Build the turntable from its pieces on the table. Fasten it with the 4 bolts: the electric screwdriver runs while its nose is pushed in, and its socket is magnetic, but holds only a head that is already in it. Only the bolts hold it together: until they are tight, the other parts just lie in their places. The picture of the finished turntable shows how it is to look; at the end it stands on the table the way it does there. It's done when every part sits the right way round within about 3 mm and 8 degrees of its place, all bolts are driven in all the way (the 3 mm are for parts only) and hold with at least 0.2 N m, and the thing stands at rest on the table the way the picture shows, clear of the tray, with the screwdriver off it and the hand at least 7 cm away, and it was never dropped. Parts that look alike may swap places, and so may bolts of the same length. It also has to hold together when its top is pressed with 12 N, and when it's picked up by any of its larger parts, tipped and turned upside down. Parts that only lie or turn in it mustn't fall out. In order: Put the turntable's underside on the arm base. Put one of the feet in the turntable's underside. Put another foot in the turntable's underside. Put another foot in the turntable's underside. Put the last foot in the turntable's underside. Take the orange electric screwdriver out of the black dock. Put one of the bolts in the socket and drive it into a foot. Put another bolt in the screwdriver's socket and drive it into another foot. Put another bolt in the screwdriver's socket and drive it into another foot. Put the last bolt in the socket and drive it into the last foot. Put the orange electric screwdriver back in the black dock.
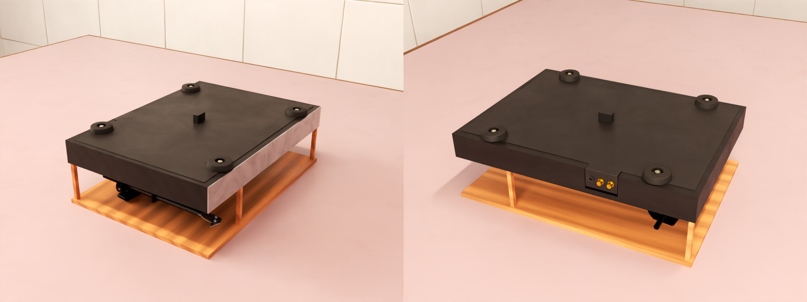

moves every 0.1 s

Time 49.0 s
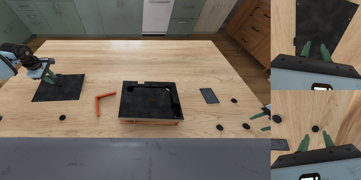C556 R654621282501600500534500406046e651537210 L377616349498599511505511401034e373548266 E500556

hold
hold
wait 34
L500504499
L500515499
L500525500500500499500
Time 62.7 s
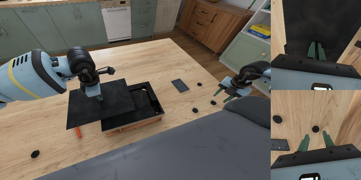C553 R630622327501600500562500422046e650539257 L465600314499600502530503405007e402547268 E482553

L545497506499501500500
L546497505499501500500
L546496504
L546496503500501499500
L540499503
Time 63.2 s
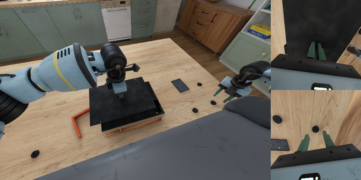C553 R630622326501600500562500422046e650539257 L489599316499600501529501404007e422547278 E482553

L527508502
L514512501500501500500
L505507500
hold
L500499500
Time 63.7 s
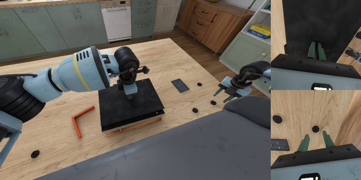C553 R630622326501600500562500422046e650539257 L497603317500600501528501404007e430549280 E482553

hold
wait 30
L500501500
L499504500
L499505500
L499504501
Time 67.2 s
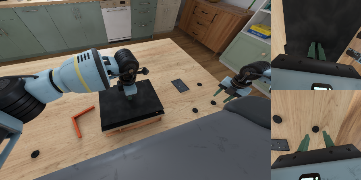C553 R630622326501600500562500422046e650539257 L497605317500600501528501404007e429550279 E482553

L500504501
L501504501
L500504501
L500504501
L499505500500499500500
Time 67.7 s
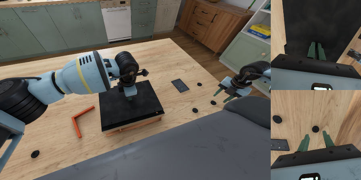C553 R630622326501600500562500422046e650539257 L497607318500600501528501404007e430551279 E482553

L500505500
L500505500
L500504500
L500504500
L500504500
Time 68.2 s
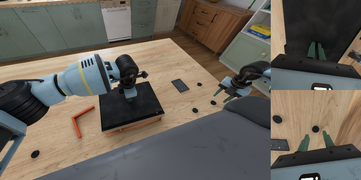C553 R630622326501600500562500422046e650539257 L497611318500600500528501404007e430553279 E482553

L500503500
hold
L500500500
hold
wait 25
L500499499
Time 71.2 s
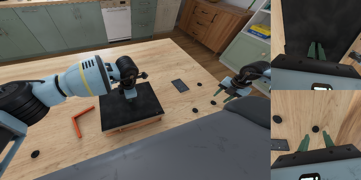C553 R630622326501600500562500422046e650539257 L497612318500600501528501404007e430554279 E482553

L500500498
L500500498
hold
hold
L501500499
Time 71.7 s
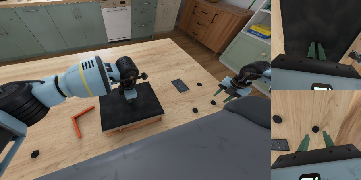C553 R630622326501600500562500422046e650539257 L497612317500600501528501404007e430554279 E482553

hold
L501500499
L500500499
hold
hold
L500500500
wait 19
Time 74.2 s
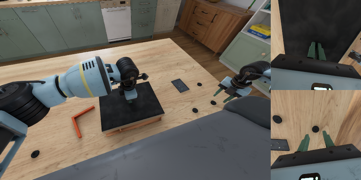C553 R630622326501600500562500422046e650539257 L497612317499600500528501404007e430554279 E482553

L500501500500500500523
hold
hold
hold
hold
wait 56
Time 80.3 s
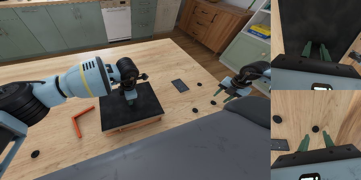C553 R630622326501600500562500422046e650539257 L497612317499600500528501404030e430554279 E482553

R500505500
R500515500
R500523500
R499527502 L500500500
R499525502
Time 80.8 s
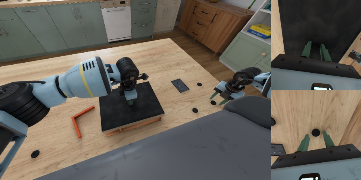C553 R630632327501600500562500422046e649540261 L497612317499600500528501404030e430554279 E482553

R500519501
R501511499
hold
hold
R500500501500500500497
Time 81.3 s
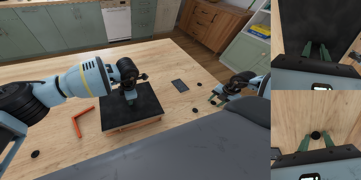C553 R630636327501600500562500422046e648541264 L497612317499600500528501404030e430554279 E482553

hold
hold
R500500500500500500497
hold
R500500500500500500497
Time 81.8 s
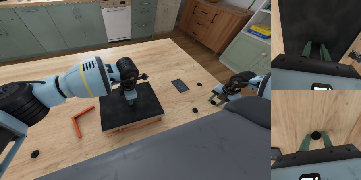C553 R630636327501600500562500422037e648541264 L497612317499600500528501404030e430554279 E482553

hold
R500500500500500500497
hold
R500500500500500500497
hold
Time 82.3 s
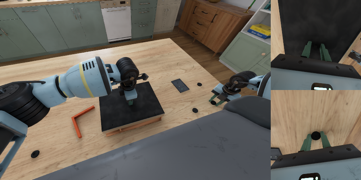C553 R630636327501600500562500422031e648541264 L497612317499600500528501404030e430554279 E482553

R500500500500500500497
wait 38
R499499500
R499491500 L500495500
R498480500500500501500 L500489500500500500514
R486473498498501504500e503499489 L498481499500497497500
R471470496497502508500 L496475498501493492500e482492496
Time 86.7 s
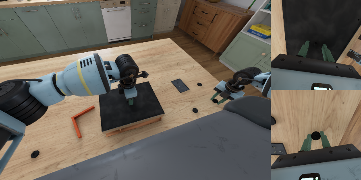C553 R627629326498600499562501421031e649539261 L497607316501600501530500405044e428552279 E482553

R457473495496503511500e500501498 L492477496502485485500
R450479494495504513500 L488481495503478478500
R446485493493503515500 L485489492500474474500
R445483495494503516500 L486483494500474472500
R445485493494503515500 L486487492497475471500e455524460
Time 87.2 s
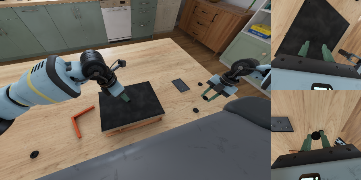C553 R601616323474596491556508418031e648539262 L491596313538592511561484423044e405558267 E482553

R446485492494503515500 L485486493495476470500
R446485492493503515500 L485485493492478470500
R446486492493503515500 L485487491490480469500
R447483493493503515500 L485484492489482468500
R448482492493503515500 L484484492488484468500
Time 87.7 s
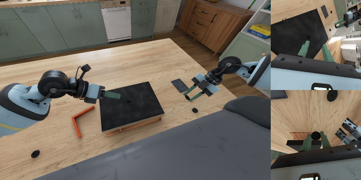C553 R572609320449584482549511413031e645541271 L483589309576561522564437456044e387573244 E482553

R447482492493503515500 L483484491486486468500
R446482493493503515500 L483483491484489467500
R447483493493503515500e489502521 L482483492484491467500
R448483492492503514500 L482484494484493468500
R448481492492502514500 L485487494487496472500
